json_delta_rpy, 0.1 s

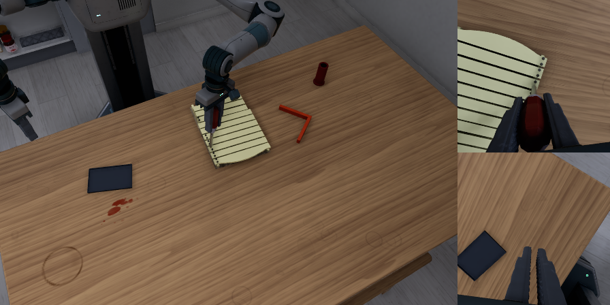R 484 -399 217, 0 0 -100, -94 -35 0, 10. L 645 131 146, 6 -10 -99, 34 -93 12, 32. Base. Camera 1363 -198 1133, -50 27 -82, 46 89 2

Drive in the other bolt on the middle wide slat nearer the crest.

{"right": {"grip": 0.08}, "left": {"position": {"x": 1.2, "y": -3.2, "z": 0.5}, "rotation": {"roll": 1.5, "pitch": 0.4, "yaw": 0.0}, "grip": 0.00}}
